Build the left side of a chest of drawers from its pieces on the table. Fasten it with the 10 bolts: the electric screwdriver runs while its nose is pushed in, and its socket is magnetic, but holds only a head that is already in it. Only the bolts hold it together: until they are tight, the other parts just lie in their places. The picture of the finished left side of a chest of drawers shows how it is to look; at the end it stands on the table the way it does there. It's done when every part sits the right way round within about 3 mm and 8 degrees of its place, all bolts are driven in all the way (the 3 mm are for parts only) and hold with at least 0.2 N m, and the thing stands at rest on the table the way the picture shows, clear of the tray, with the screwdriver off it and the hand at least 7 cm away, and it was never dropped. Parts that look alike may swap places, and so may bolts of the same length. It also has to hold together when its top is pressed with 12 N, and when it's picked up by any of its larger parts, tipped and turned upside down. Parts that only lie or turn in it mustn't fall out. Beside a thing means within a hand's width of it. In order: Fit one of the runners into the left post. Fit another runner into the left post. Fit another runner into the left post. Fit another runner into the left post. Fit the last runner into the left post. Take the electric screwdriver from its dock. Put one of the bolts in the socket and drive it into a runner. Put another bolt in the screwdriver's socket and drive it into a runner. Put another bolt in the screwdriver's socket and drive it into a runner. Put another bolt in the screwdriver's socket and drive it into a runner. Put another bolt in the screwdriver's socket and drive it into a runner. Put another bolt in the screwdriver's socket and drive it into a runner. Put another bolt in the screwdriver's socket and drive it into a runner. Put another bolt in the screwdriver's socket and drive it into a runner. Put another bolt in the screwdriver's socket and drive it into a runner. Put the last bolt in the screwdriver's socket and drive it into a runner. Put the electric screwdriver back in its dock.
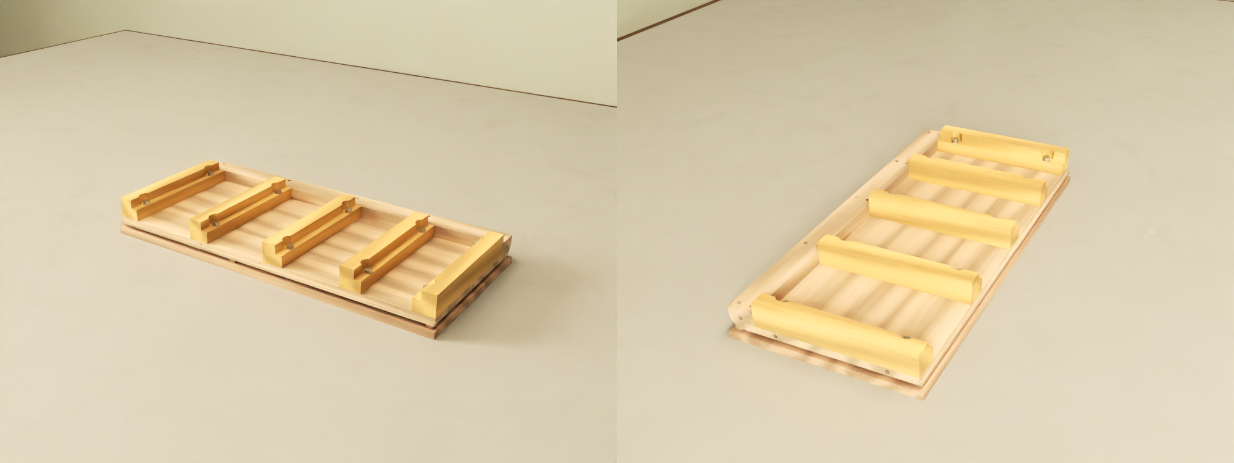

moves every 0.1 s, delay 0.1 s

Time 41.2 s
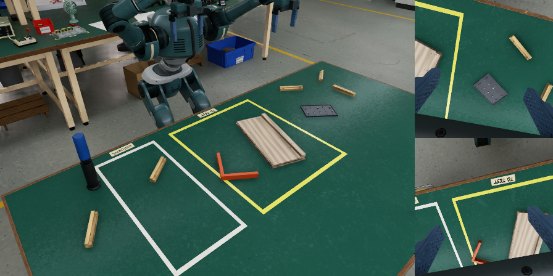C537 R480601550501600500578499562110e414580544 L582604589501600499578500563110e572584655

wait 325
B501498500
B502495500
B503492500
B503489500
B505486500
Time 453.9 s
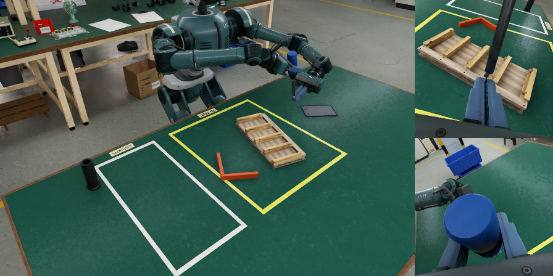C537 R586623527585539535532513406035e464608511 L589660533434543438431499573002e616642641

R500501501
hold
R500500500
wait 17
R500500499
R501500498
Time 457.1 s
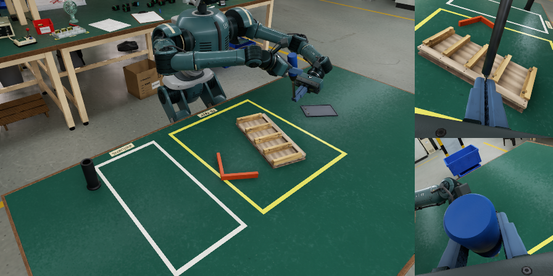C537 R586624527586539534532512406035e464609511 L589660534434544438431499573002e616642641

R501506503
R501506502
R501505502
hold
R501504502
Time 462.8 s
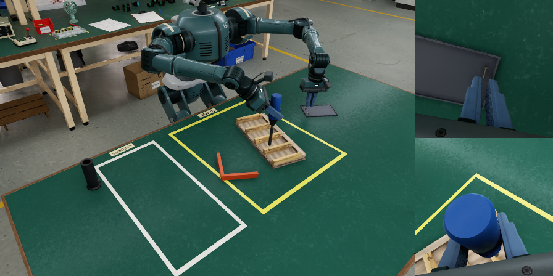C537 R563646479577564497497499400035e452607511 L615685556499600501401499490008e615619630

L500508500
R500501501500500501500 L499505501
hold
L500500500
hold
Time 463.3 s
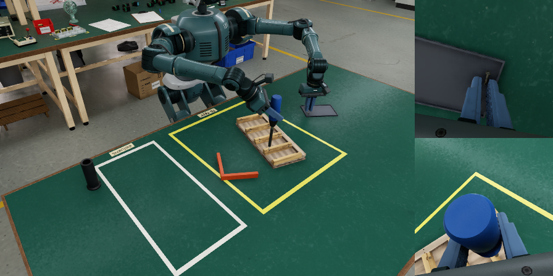C537 R563646479577564497497499400035e453606511 L615688556499600501401499489008e615619630

hold
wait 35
R499500500 L500501500
R499503500 L499503500
R500505501500500499500 L499505500
R500504501 L500505501
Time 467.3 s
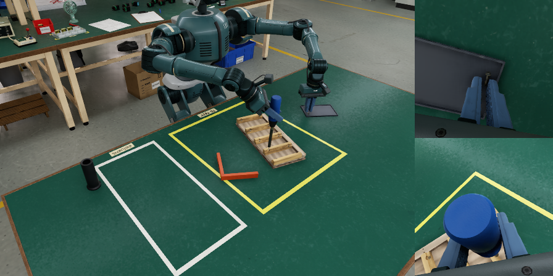C537 R563648479577564497497499400035e452607511 L615689556499600501401499489008e615620630

R500502500 L500504501
L500503500
R500500500 L500503500
R499501500
R499503500 L500501501
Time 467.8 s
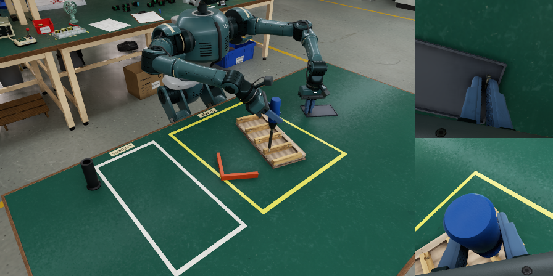C537 R563649479577564497497499400035e452608511 L615691556499600501401499489008e615621630

R499503500
R500502500
R500502500
hold
R500500500
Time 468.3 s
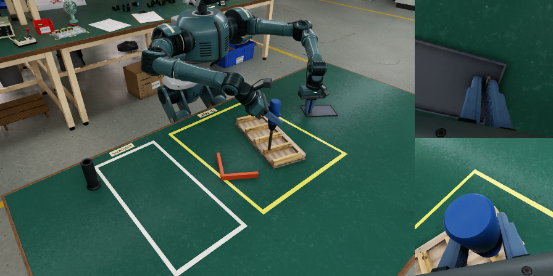C537 R563651479577563497497499400035e452608511 L615691556499600501401499489008e615621630

hold
hold
L500501500
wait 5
R500500500 L500501500500499500492
R500501500
R500502500 L499501500500500500500
R501504500 L499501500
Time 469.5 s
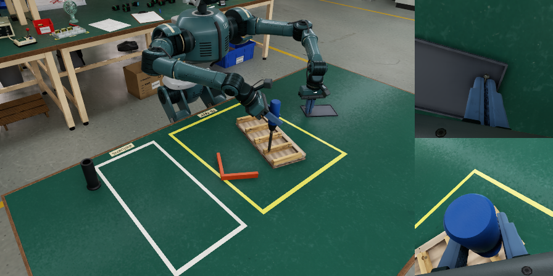C537 R563651479577564497497499400035e452609510 L615691556499600501401499488002e615621630

R501505500
R501507500
R500508500
hold
hold
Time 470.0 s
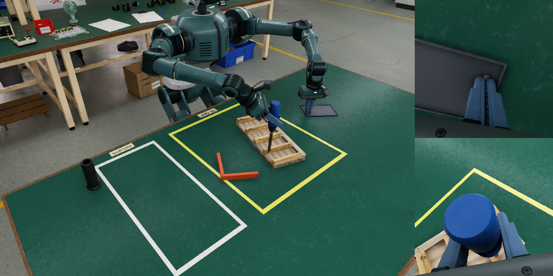C537 R563652479577564497497499400035e453609510 L615691556499600501401500489002e615621630

hold
L500500500
R500506500 L500497500
L500490500
R500506500 L500483500
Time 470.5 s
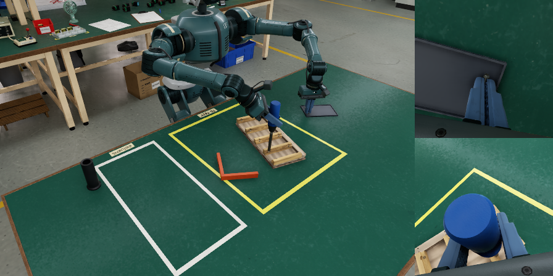C537 R563652479577564497497499400035e452609510 L615690556499600501401499489002e615620630

R500507500 L499478498498502501500
L495476494496505504500
L491475489492509508500
L486476484486515512500
L481478481480519514500
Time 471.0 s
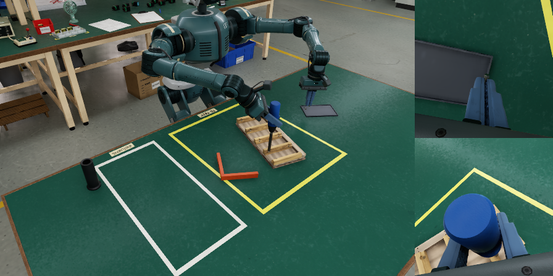C537 R563652479577563497497499400035e452610510 L612677553490599492400490500002e616617634

L478480480477520514500
L477480478474520514500
L477481477472520513500
R500507500 L478484478471519511500
L478486479470517510500
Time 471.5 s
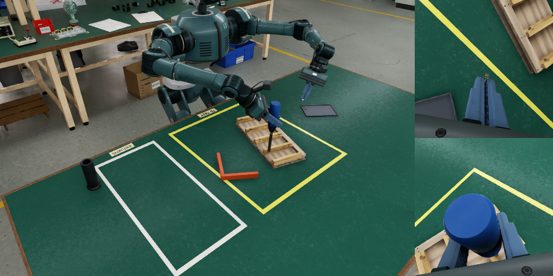C537 R563652479577563497497499400035e452610510 L601666543460583462412477542002e618625640

L479487481470515509500
L482490483472512507500
L485494486477509505500
R501507500 L490496491485505503500
L495498495492502501500
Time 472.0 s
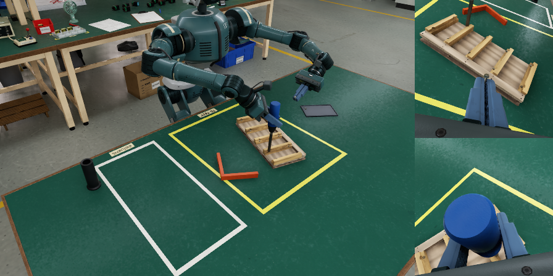C537 R563653479577563497497499400035e452610510 L590660535436549440430495571002e616639641

L498500498497501500500
hold
hold
hold
R500507500
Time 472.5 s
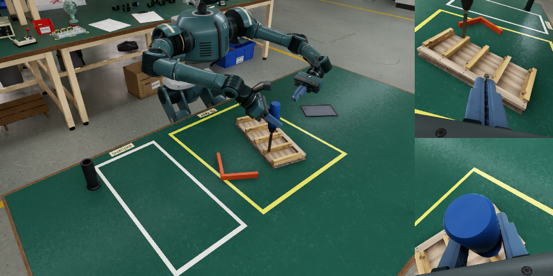C537 R563653479577564497497499400035e453610510 L589659534434543438431500573002e616642641

hold
hold
hold
hold
R500507500
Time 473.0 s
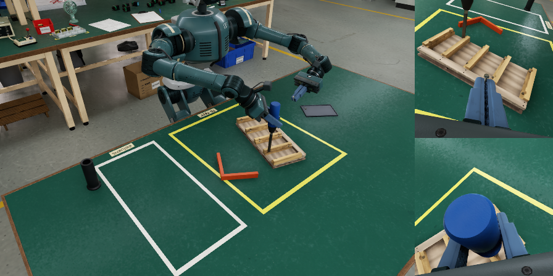C537 R563653479577564497497499400035e453610510 L589660534434543438431499573002e616642641

hold
hold
hold
hold
R500507501
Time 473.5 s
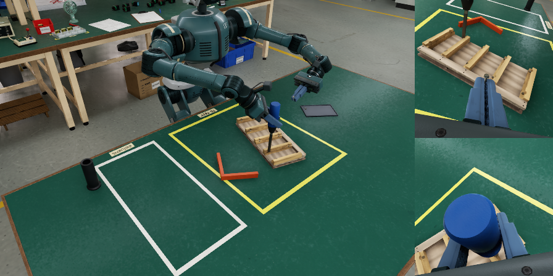C537 R563653479577563497497499400035e452610510 L589659534435543438431499573002e616642641

hold
hold
R500506500
hold
R500507500
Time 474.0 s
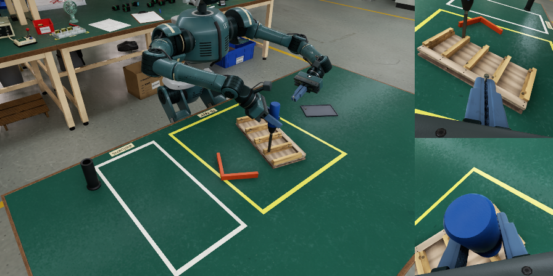C537 R563653479577563497497499400035e452610510 L589660534435543438431499573002e616642641

hold
hold
hold
hold
hold
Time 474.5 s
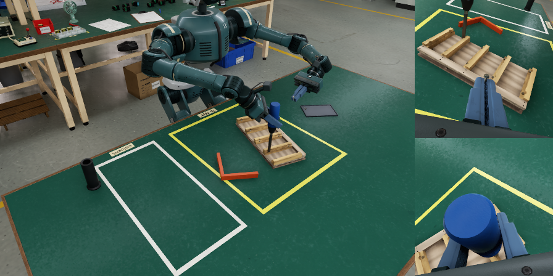C537 R563653479577563497497499400035e452610510 L589660534435543438431499573002e616642641

hold
R500507500
hold
hold
hold
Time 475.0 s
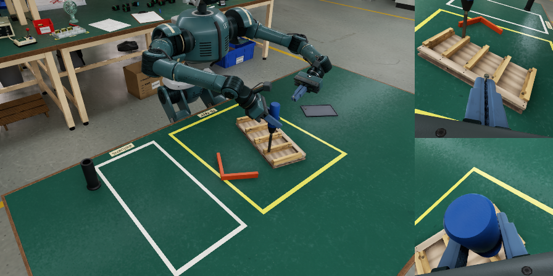C537 R563654479577563497497499400035e452610510 L589660534435543438431499573002e616642641

hold
hold
hold
hold
hold
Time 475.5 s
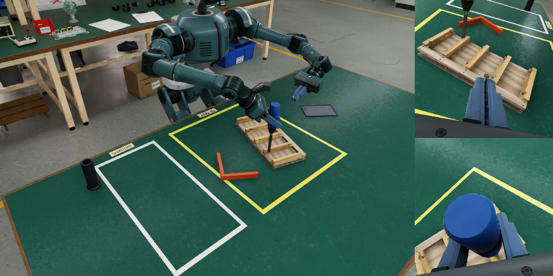C537 R563654479577563497497499400035e452610510 L589660534435543438431499573002e616642641

hold
hold
hold
hold
hold
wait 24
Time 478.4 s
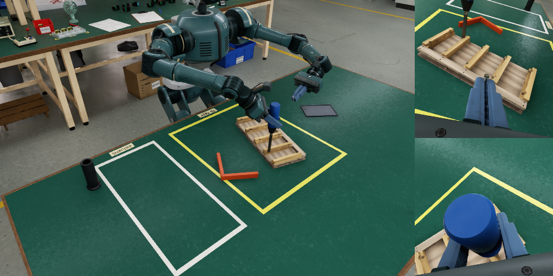C537 R563654479577563497497499400035e452610510 L589660534435543438431499573002e616642641

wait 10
R500503500
R500499499
R499498495504500499500
R497500490507500498500
R496500489509500497500
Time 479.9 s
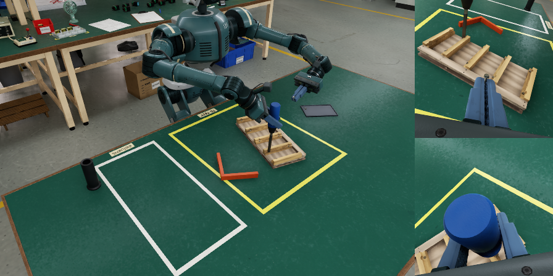C537 R563653477578562501497505400035e453612510 L589660533434543438431499573002e616642641

R496500489509501497500
R497501489509501497500
R497501489508500497500
R496502489509500497500
R496502489509500497500
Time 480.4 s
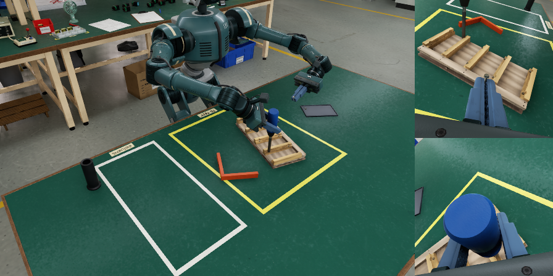C537 R561653471582556512498523403035e456619509 L589660533435543438431499573002e616642641

R496502489509500497500
R497502490509501498500
R498500494506501499500
R499496499
R500493500
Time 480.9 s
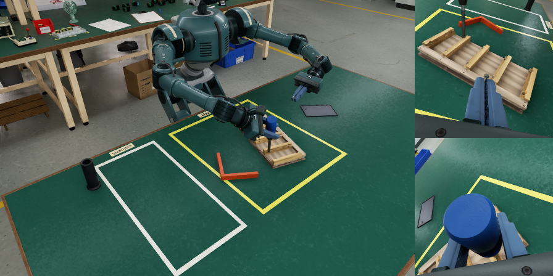C537 R559654467584551518498535406035e460623510 L589660533434544438431499573002e616642641

R500492499
R501489501500499499500
R502483505
R505477513498498499500
R509474522497497498500
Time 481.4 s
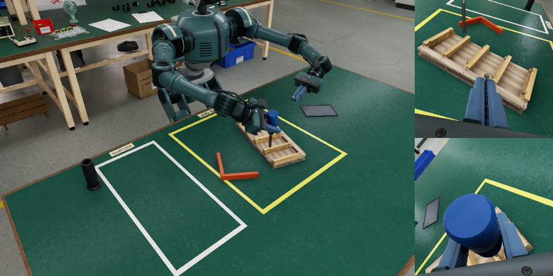C537 R560646470584551519501534406035e459619510 L589660533434543438431499573002e616642641

R512472531497495497500
R514472538497494496500
R516473542497494496500e493485501
R516474542496494496500
R516476541496494496500
